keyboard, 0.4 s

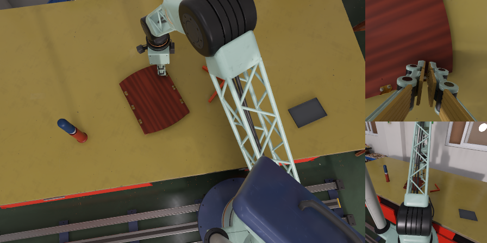R -102 1191 616, -2 100 0, -3 0 100, 6. Base. Camera 1235, -1 95 30, 100 1 0

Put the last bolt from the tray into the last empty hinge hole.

> f3 x6
